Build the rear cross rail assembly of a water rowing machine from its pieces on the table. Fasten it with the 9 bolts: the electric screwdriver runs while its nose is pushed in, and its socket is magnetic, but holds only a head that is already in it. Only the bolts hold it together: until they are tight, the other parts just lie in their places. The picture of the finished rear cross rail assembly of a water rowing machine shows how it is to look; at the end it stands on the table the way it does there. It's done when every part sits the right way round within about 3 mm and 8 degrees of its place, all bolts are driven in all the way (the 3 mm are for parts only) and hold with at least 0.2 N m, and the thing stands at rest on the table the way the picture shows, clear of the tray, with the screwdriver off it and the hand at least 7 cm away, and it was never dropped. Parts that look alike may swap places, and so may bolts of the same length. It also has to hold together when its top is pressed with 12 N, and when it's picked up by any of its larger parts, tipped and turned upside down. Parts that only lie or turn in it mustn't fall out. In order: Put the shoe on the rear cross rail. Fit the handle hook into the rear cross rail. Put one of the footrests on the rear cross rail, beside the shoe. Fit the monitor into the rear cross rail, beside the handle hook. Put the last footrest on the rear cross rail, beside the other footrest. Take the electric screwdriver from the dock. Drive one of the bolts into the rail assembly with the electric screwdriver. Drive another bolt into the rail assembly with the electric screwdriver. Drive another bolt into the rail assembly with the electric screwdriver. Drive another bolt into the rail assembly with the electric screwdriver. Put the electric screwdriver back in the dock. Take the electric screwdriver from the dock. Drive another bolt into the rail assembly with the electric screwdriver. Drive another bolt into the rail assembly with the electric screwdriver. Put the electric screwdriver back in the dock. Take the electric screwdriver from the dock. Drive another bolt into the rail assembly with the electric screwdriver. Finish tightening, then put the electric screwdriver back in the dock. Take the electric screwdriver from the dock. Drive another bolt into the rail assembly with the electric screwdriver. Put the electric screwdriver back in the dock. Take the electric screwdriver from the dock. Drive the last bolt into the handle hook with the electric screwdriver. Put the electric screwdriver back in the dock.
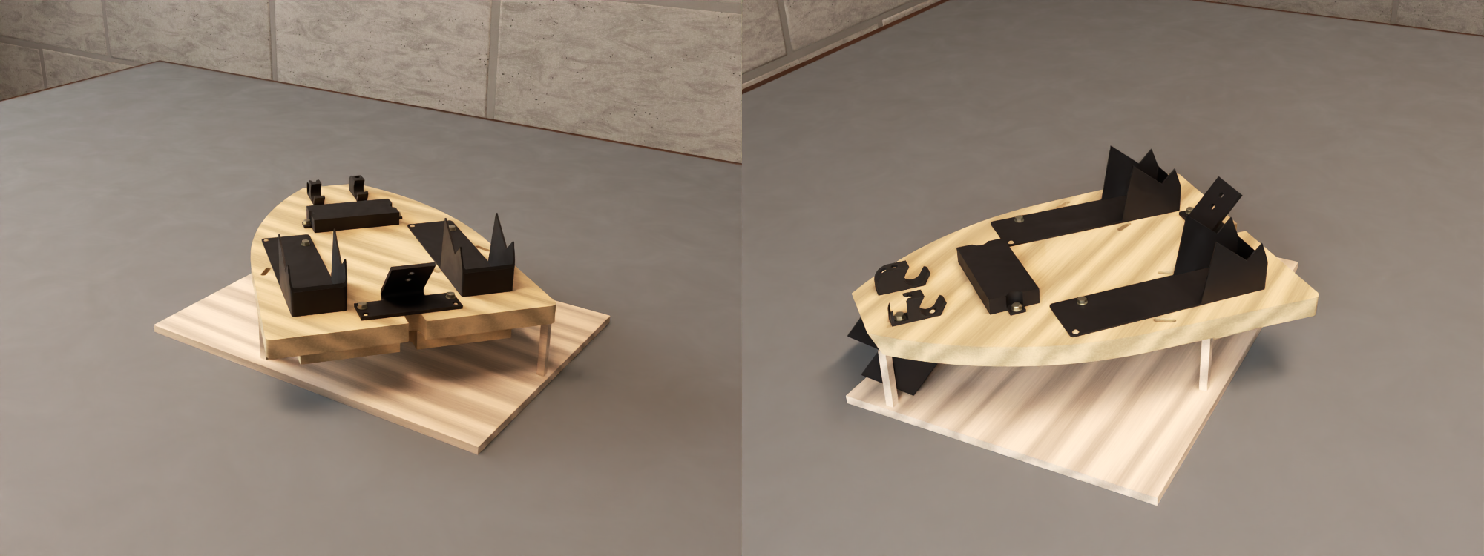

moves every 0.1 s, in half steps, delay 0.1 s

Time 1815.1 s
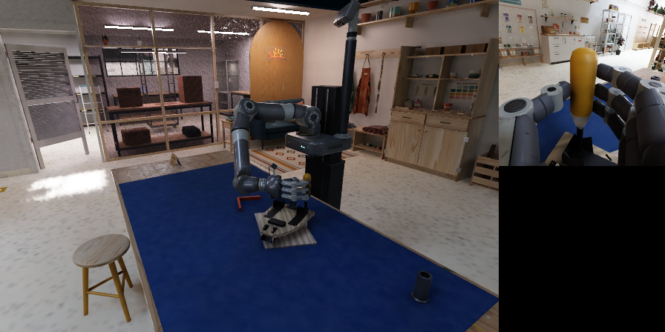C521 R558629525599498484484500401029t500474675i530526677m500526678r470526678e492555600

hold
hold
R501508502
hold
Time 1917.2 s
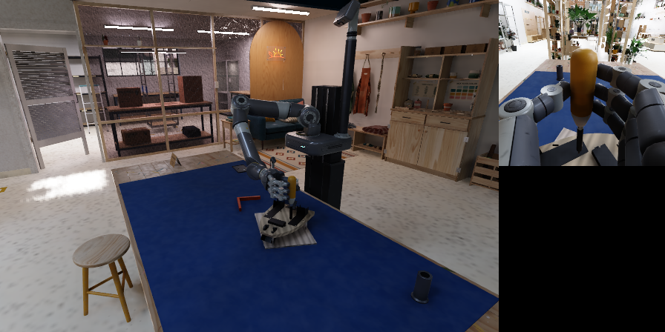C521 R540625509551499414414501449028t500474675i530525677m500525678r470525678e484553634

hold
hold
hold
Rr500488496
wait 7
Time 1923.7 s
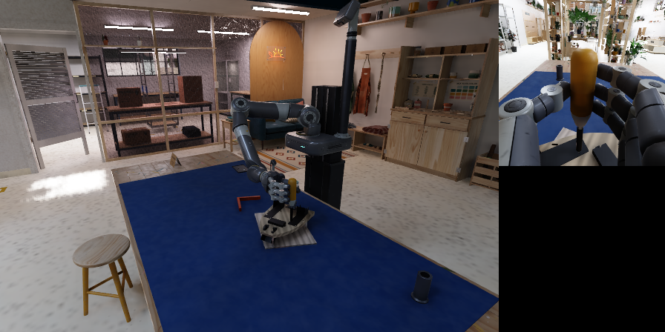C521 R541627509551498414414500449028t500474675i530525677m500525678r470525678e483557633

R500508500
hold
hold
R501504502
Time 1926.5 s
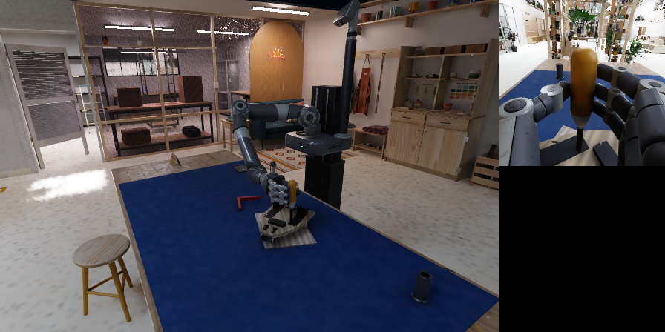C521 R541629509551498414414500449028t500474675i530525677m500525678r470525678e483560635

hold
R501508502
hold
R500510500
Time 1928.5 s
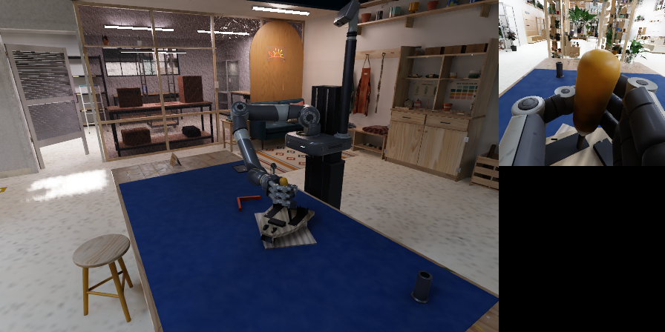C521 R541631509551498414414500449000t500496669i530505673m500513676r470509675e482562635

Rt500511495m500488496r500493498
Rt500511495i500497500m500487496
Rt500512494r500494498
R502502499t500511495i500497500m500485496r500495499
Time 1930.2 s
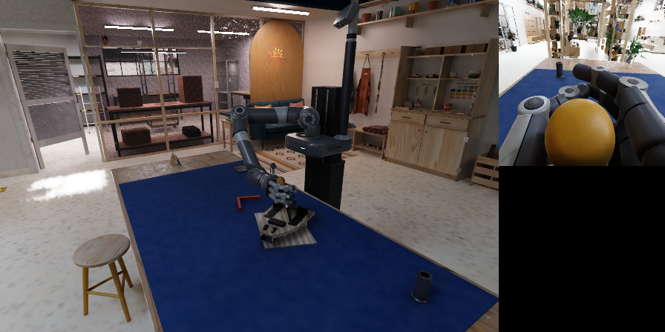C521 R541632509551498414414500449000t500500671i530496673m500515680r470495672e482568640

Rt500515492i500499500r500499500
Rm500478492r500499500
Ri500499500r500499500
Rt500510494i500502501m500480493r500501501
Rt500507497i500503502m500482494r500504502
Rt500506497i500504502m500483494r500504502
Rt500506497i500503502m500484494r500504502
Rt500502499i500504502m500486495r500504502
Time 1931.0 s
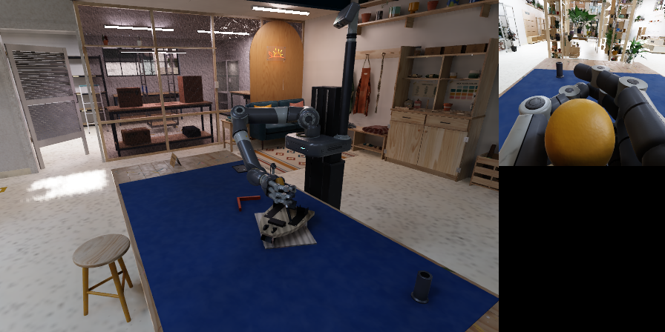C521 R541632509551498414414500449000t500498673i530498674m500515681r470498674e482568640

Rt500504498i500502501
hold
Rt500506497m500486495r500500501
Rr500499500
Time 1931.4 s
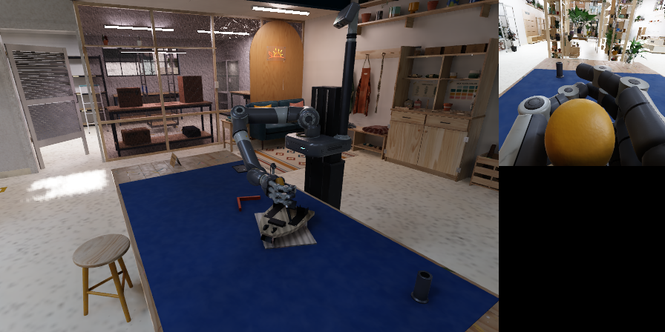C521 R541632509551498414414500449000t500497673i530501675m500514681r470501676e482568640

Rt500505498r500499500
Rt500503499i500501501m500488495r500501500
Rt500502499
Rt500501500i500502501m500489496r500503501
hold
Rt500503499m500489496r500501500
Rt500502499
Rm500490496
Rt500503498m500489496
Rt500505498i500499500m500488496r500499500
Rt500507497i500498499m500487495
hold
Rt500502499i500501500m500490495r500501500
Rm500490496
Rt500502499
Rt500508496i500498499m500487494r500498499
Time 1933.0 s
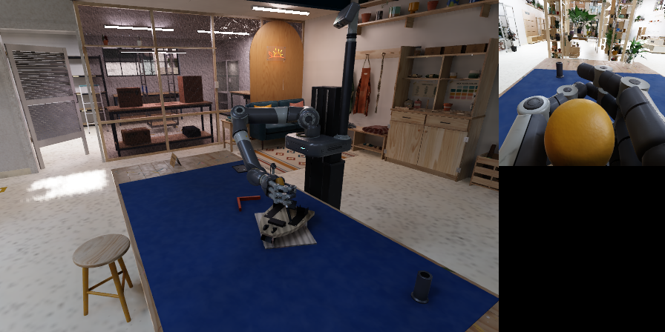C521 R541632509551498414414500449000t500495674i530503676m500513681r470503676e482568640

Rt500509496i500497499m500486495r500497499
Rt500509496m500486494
Rt500507497
Rt500503499i500502501m500488496r500502501
Rt500502499m500489496
Rt500501499i500503501m500490496r500503501
Rt500501500
Rt500504498i500500499m500489495r500500501
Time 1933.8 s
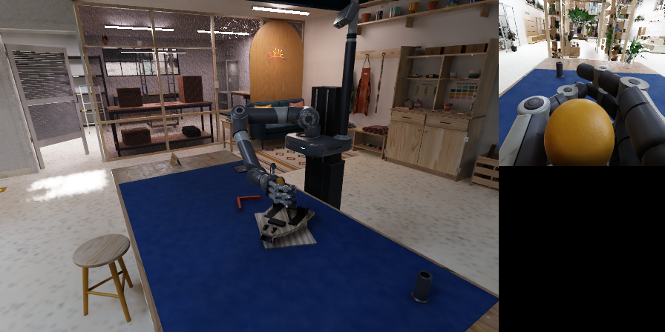C521 R541632509551498414414500449000t500495674i530503676m500513681r470503676e482568640

Rt500508496i500497499m500487494r500497499
Rr500497499
Ri500498500m500487495
Rt500507497m500487495
Rt500506497i500501500r500501500
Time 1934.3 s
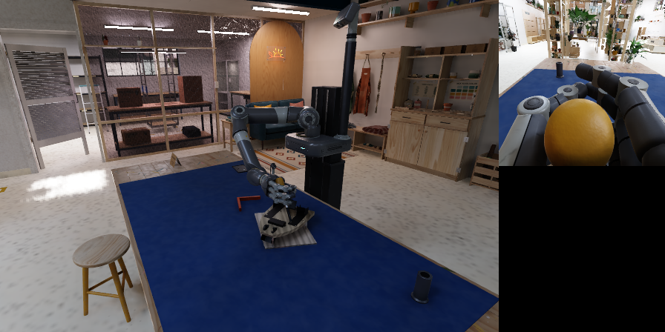C521 R541632509551498414414500449000t500496673i530500676m500513680r470500676e482568640

Rt500505498m500488495
hold
Rt500507497i500499500m500487495r500499500
Ri500499500
Rr500499500
Rt500504499i500502501m500489496r500502501
Rt500502499
Rt500501500i500503501m500490496r500503501
Rt500499500i500503501m500491496r500503501
Rt500502499i500501500m500490496r500501500
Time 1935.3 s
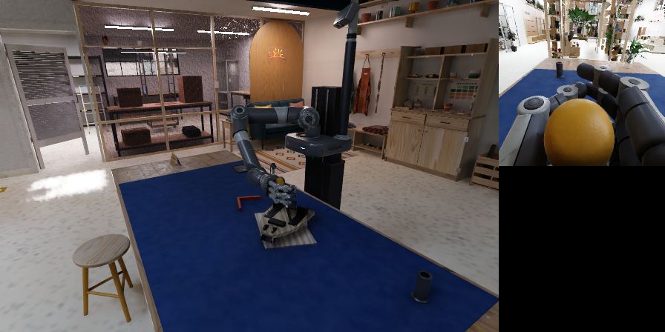C521 R541632509551498414414500449000t500495674i530503677m500513680r470503677e482568640

Rt500505497i500499499m500489495r500499499
Rt500509495i500496498m500487494r500496498
Rt500511494i500496498m500485494r500495498
Rt500515493i500494498m500483493r500494498
Rt500514493i500496498r500496498
Rt500509496i500499500m500485494r500500499
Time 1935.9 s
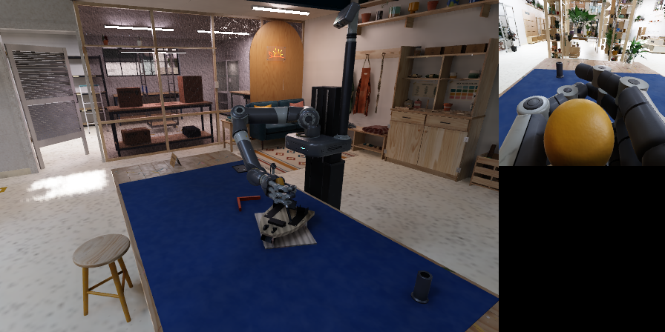C521 R541632509551498414414500449000t500497673i530499675m500513680r470499675e482568640

Rt500501500i500505502m500489496r500505502
Rt500502499m500488495
hold
Rt500505497i500501500m500487495r500501500
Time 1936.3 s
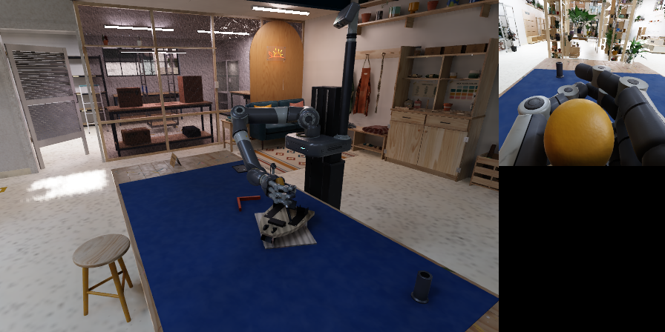C521 R541632509551498414414500449000t500496674i530501676m500513681r470501676e482568640

Rt500508496i500498499m500486494r500498499
Rt500509496m500485494
Rt500511495i500497499m500484494r500497499
Rt500509496i500499500m500485494r500499500
Rt500505498i500501501m500487495r500501501
Rt500501500i500503502m500489496r500503502
Rt500499500i500504502m500490496r500504502
Rt500497501i500505502m500491497r500505502
hold
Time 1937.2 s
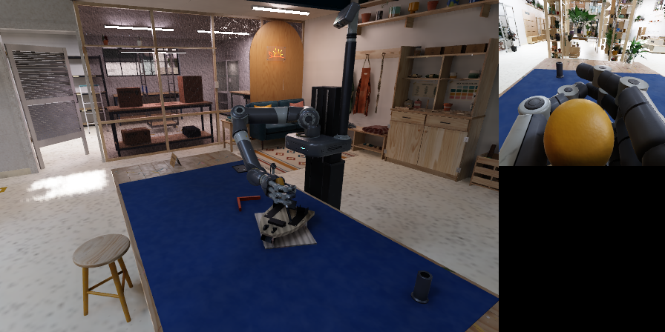C521 R541632509551498414414500449000t500495674i530502677m500513681r470502677e482568640

Rt500505497i500499499m500489495r500499499
Rt500509496i500496498m500488495r500496498
Rt500511495i500495497m500487494r500495497
Rt500514493i500494497m500485493r500494497
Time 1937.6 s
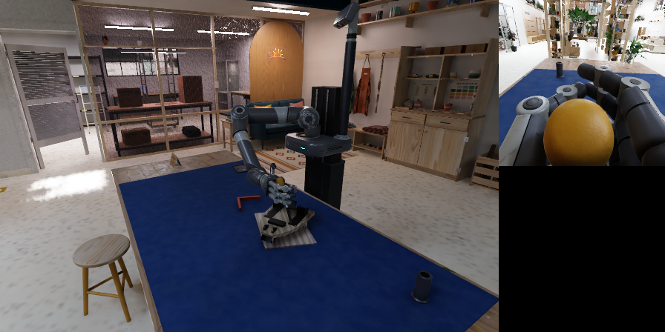C521 R541632509551498414414500449000t500496673i530501676m500513680r470501676e482568640

Rt500510495i500498499m500486494r500498499
Rt500509496
Rt500507497i500501501m500486495r500501501
Rt500506497
Rt500504498i500503501m500487495r500503501
Rt500502500i500503502m500489496r500503502
Rt500502499i500503501m500488496r500503501
Rt500504498i500501500m500488495r500501500
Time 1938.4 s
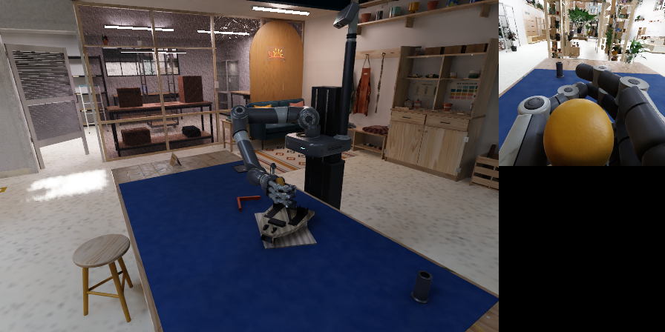C521 R541632509551498414414500449000t500496674i530502676m500513681r470502676e482568640

Rt500499500i500503501m500491497r500503501
Rt500503498i500501500m500489495r500501500
Rt500507497i500498500m500487495r500498500
Rt500510495i500496498m500486494r500496498
Rt500511495i500496498m500486494r500496498
Rt500505498i500501500m500488495r500500499
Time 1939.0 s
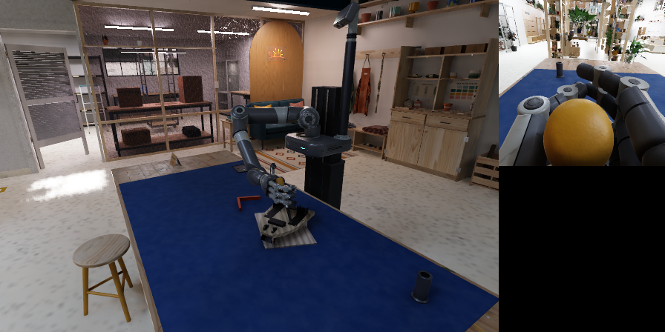C521 R541632509551498414414500449000t500496674i530501676m500513681r470501676e482568640

Rt500506497i500500501m500487495r500500501
Rt500506497r500501501
Rt500506497i500500501m500487495
Rt500501500i500503501m500490496r500503501
Rt500499500m500491496
Rt500501500
Rt500504498i500500499m500489496r500499500
Rt500509496i500497499m500487495r500497499
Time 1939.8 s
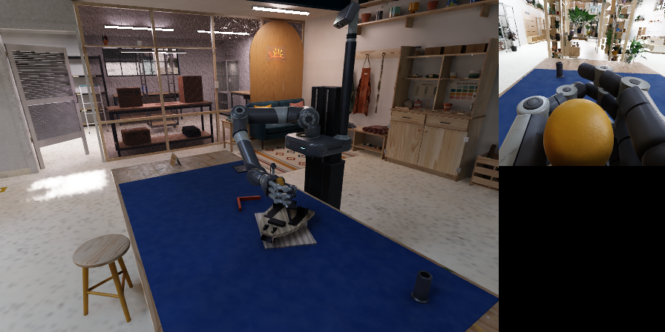C521 R541632509551498414414500449000t500495674i530503676m500513680r470503677e482568640

Ri500497499
Rt500507496
Rt500502499i500502501m500490496r500502501
hold
Rt500504498i500501500m500489495r500501500
Rt500506497m500488495
Rt500507497i500498499r500499499
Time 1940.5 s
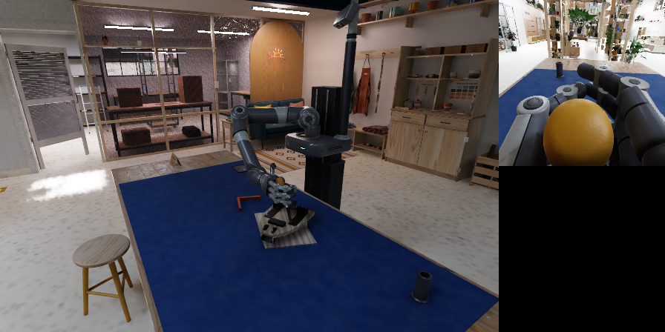C521 R541632509551498414414500449000t500496674i530501676m500513680r470501676e482568640

Rt500509496i500497499m500486495r500498499
Rt500510495m500486494r500498499
Rt500507497i500499500m500487495r500499500
Rt500505498i500502500m500488495r500501500
Rt500504499i500502501r500502501
Rt500503499i500502501m500489496
Rt500505497m500488495
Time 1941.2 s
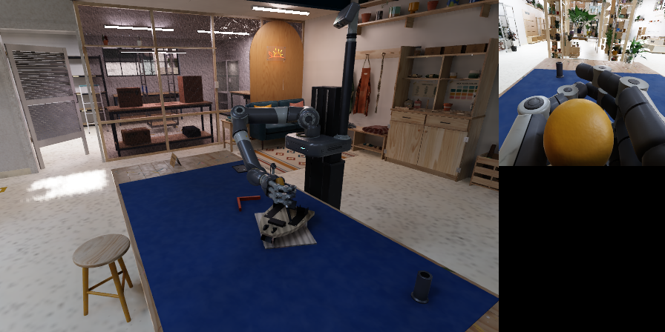C521 R541632509551498414414500449000t500496674i530501676m500513681r470501676e482568640

Rt500502499i500502501m500490496r500502501
hold
Rt500505498i500500499m500488496r500499500
Ri500499499m500488495
Rr500499499
Rt500505498m500489495
hold
Rt500507497i500499500m500488495r500499500
Rt500508496i500498500m500487495
Ri500499500
Rt500503499i500501501m500489496r500501501
Rt500502499i500502501m500490496r500502501
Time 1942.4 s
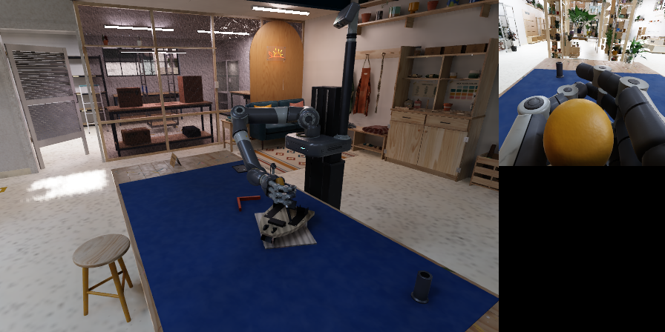C521 R541632509551498414414500449000t500495674i530503677m500513680r470502677e482568640

Rt500501499i500503501
Rt500499500i500503501m500491497r500503501
Rt500504498i500501500m500490496r500501500
Rt500509496i500497499m500487495r500497499
Rt500511495i500496498m500487494r500496498
Rt500509496m500487495r500497499
Rt500504498i500501500m500490495r500501500
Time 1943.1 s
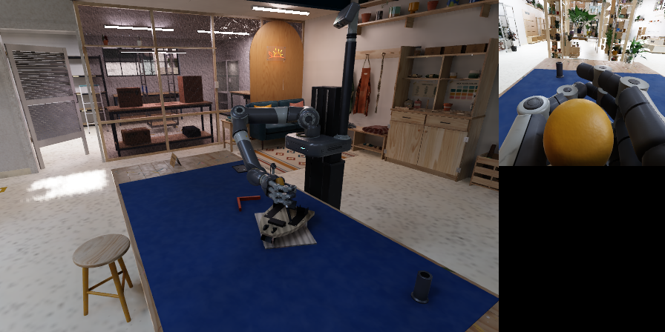C521 R541632509551498414414500449000t500496674i530500676m500513681r470500676e482568640

Rm500489496
R502498499
R503498497500500500500t500508497i500499500m500487495r500499500
R503498495t500509496i500498499m500486494r500498499
R503498495499500498500t500508496m500487494r500499499
R503496495t500502499i500502501m500490496r500502501
